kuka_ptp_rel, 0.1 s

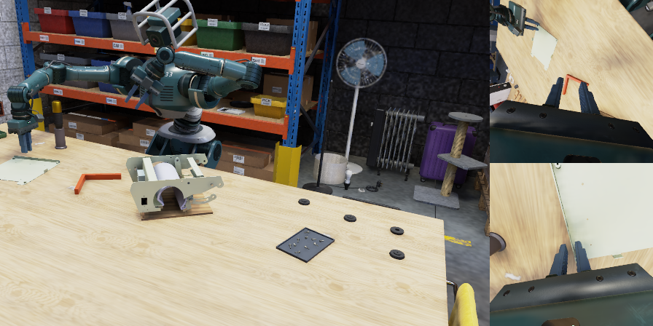R joints 96 34 -104 66 -81 82 -79, 583 -256 46, 0 0 -100, 95 32 -1, 16. L joints 124 58 -98 119 -69 64 -82, 423 132 255, 33 -47 -82, -48 67 -57, 30. Torso joints 255. Base. Camera 1543 1115 579, -85 -40 -35, -44 89 6

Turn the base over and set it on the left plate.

R: PTP_REL {A1 -0.11, A2 0.04, A3 -0.01, A4 -0.08, A5 -0.04, A6 -0.09, A7 -0.11}
